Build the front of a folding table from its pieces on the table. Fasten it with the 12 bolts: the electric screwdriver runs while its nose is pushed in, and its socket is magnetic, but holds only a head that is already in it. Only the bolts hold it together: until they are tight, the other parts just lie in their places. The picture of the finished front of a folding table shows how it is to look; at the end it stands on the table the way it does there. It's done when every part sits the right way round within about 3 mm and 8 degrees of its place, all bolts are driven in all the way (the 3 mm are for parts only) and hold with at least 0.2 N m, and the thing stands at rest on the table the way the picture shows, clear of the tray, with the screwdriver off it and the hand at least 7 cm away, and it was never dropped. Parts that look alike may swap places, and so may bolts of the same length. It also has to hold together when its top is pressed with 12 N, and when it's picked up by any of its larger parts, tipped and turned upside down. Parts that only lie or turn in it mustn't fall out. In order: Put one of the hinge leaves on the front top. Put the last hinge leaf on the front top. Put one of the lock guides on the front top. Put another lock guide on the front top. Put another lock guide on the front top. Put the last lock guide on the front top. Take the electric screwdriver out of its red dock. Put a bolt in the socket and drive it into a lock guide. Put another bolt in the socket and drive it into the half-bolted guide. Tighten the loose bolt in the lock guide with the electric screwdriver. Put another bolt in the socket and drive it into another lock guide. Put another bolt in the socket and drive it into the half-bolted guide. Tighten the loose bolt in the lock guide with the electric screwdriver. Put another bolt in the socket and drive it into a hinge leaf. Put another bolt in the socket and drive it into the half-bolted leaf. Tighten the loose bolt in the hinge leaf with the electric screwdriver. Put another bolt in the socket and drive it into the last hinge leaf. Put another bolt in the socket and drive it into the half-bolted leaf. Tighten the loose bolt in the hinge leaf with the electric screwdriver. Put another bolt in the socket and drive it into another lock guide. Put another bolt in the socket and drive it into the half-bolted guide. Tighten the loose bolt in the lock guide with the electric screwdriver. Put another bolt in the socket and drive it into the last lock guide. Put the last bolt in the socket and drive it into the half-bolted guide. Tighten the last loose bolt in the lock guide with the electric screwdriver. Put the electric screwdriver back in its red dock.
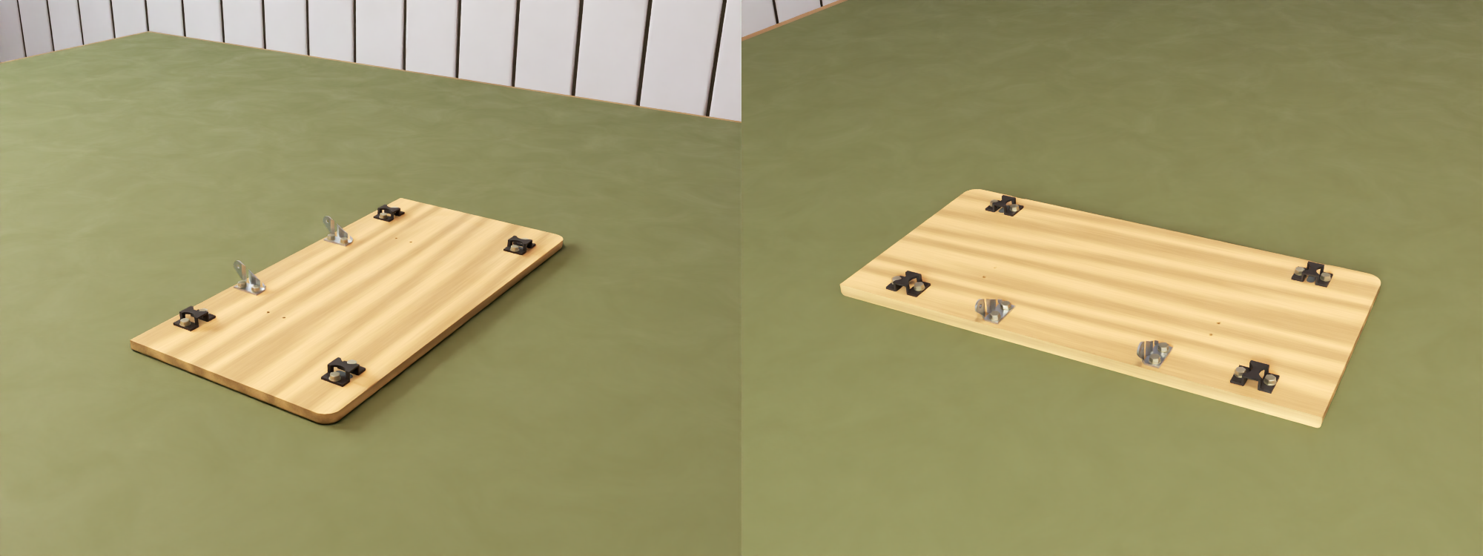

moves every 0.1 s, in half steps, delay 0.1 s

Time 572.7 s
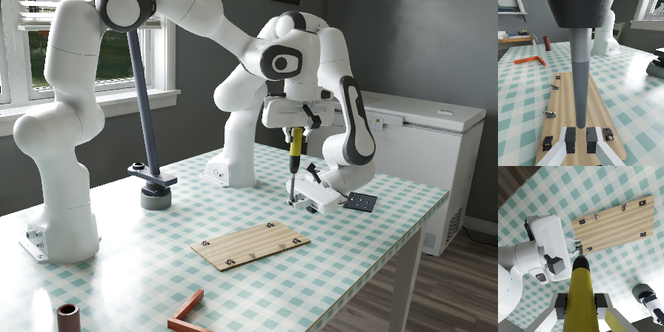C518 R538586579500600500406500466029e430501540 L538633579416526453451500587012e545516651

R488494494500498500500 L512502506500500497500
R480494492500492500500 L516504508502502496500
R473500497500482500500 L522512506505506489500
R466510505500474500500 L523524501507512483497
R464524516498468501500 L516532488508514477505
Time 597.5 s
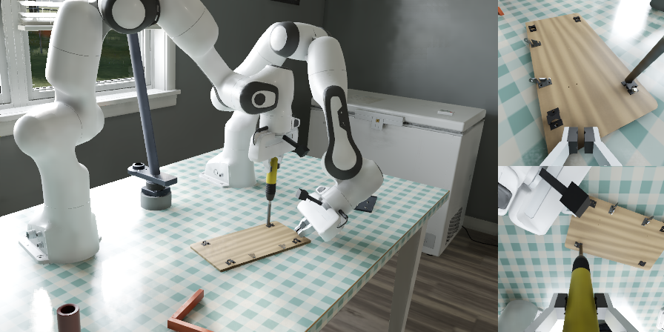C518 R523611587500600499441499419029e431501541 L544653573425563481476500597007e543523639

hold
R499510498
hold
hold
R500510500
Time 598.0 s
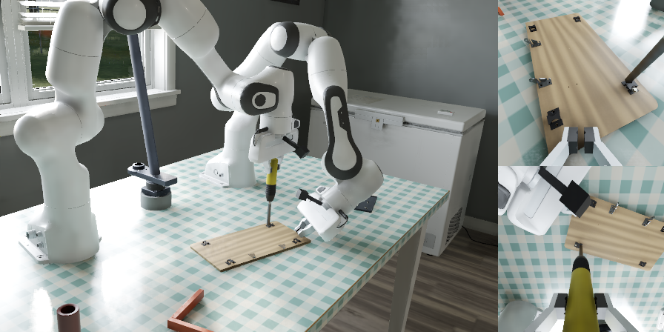C518 R523611587500600499441499419029e431502541 L544653573425563481476500597007e543523639

hold
R499512498
hold
hold
hold
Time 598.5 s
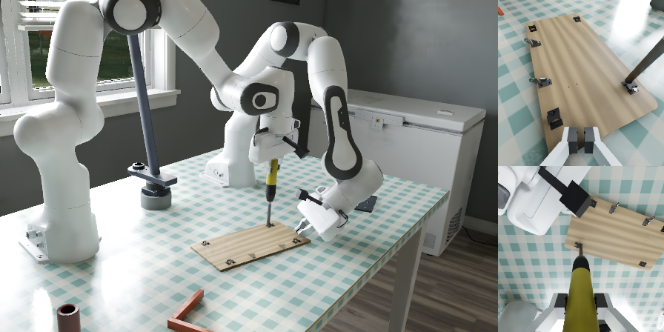C518 R524612587500600499441499419029e431502541 L544653573425563481476500597007e543523639

hold
hold
hold
hold
hold
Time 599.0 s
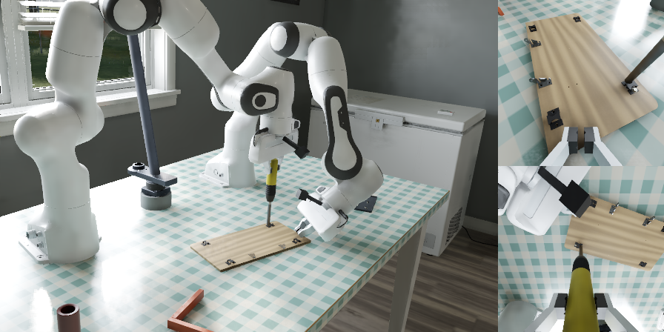C518 R523612587500600499441499419029e431502541 L544653573425563481476500597007e543523639

hold
hold
R500510500
hold
hold
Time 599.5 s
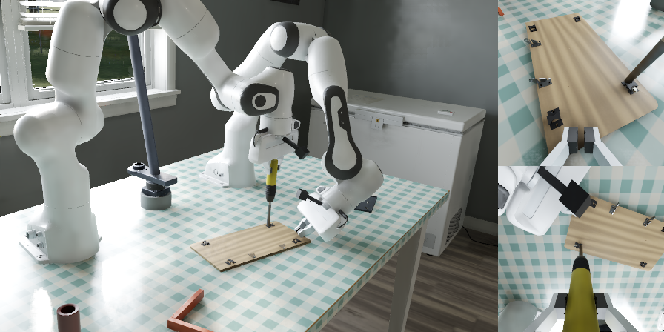C518 R524612587500600499441499419029e432502541 L544653573425563481476500597007e543523639

R497512500
hold
R499510498
hold
hold
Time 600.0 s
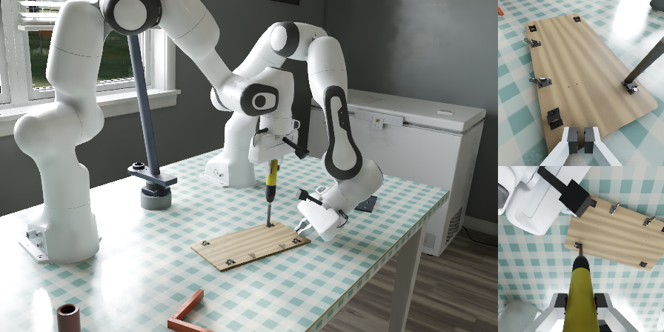C518 R523612587500600499441499419029e432502541 L544653573425563481476500597007e543523639

hold
R498510501
hold
R500512500
R499512498
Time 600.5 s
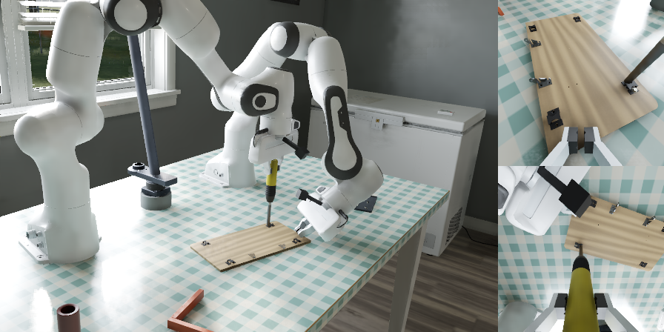C518 R523612587500600498441499419029e432502541 L544653573425563481476500597007e543523639

hold
hold
hold
hold
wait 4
Re494498529 Le520508510
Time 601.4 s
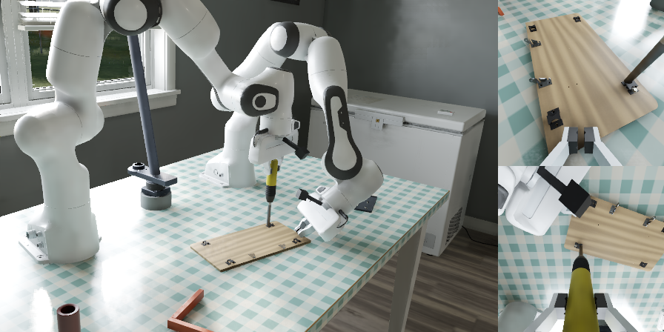C518 R524612587500600499441499419029e432502541 L544653573425563481476500597007e543523639

hold
L498512504
R499510498
L498512504
hold
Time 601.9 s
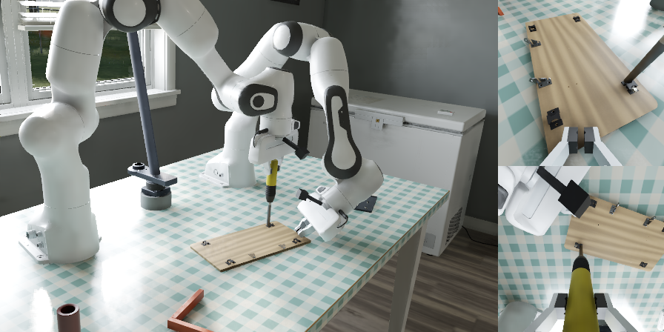C518 R524612587500600499441499419029e430501545 L544653573425563481476500597007e545524641

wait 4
R500508500
R500500500 L497514502
R500490500
R500486500
R500484500
R501478502
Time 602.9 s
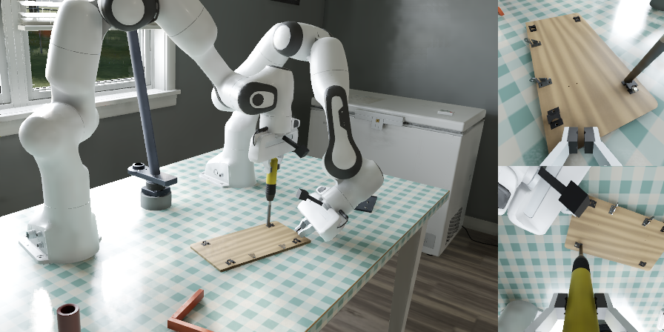C518 R523611587500600499441499419029e430501545 L544653573425563481476500597007e545524641

R504482502
R508490504
R513494505503500500500
R515498507
R512500506
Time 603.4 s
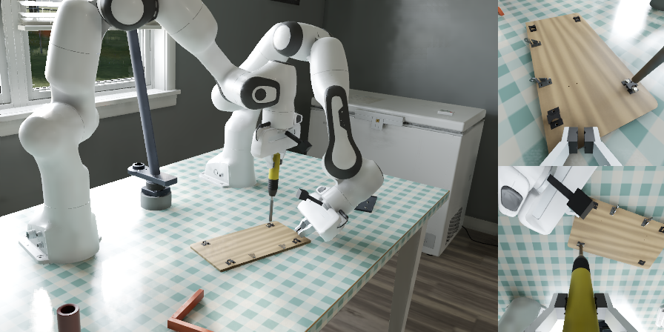C518 R525608587500600500441500419029e429501545 L544653573425563481476500597007e545524641

R506502505
R504502502
hold
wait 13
R501500502
R501504502
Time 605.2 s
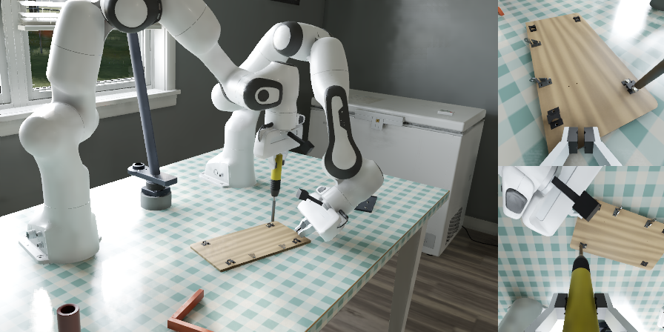C518 R527608588500600500441500419029e431502545 L544653573425563481476500597007e545524641

R501506502
R500504500
hold
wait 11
R500500500
R500506500
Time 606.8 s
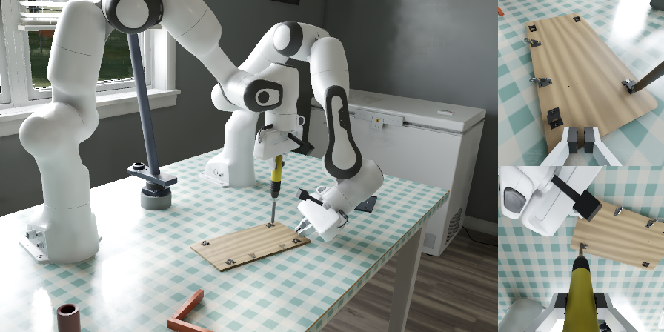C518 R527609589500600500441500419029e432502545 L544653573425563481476500597007e545524641

R500514500
R500518500
R500516500
R500516500
R499514498
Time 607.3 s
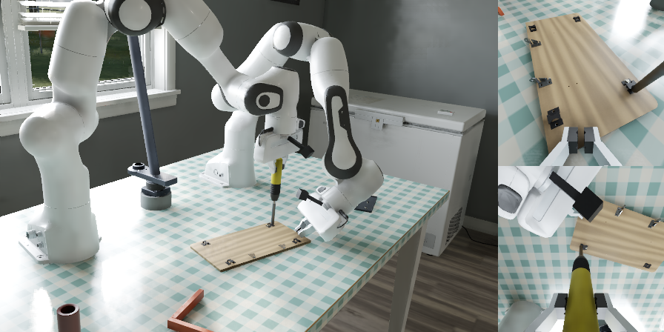C518 R527612589500600500441499419029e433503545 L544653573425563481476500597007e545524641

hold
hold
hold
hold
hold
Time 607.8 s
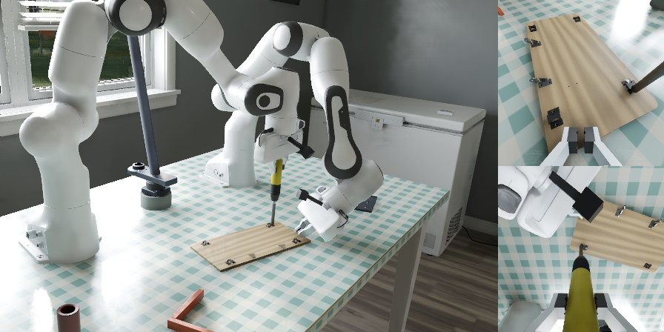C518 R527612589500600500441500419029e433503545 L544653573425563481476500597007e545524641

hold
hold
R499512498
hold
R499514498
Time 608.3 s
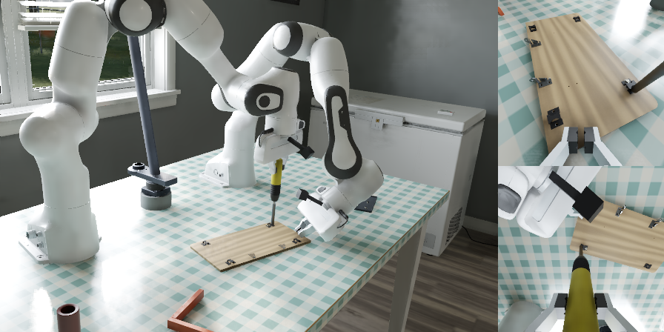C518 R527612589499600500441500419029e434503545 L544653573425563481476500597007e545524641

hold
R497512500
hold
hold
hold
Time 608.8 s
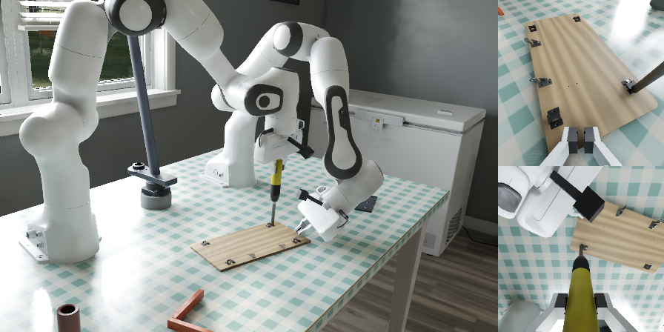C518 R527612589500600500442500419029e434503545 L544653573425563481476500597007e545524641

hold
hold
R499514498
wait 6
Re501500512
hold
hold
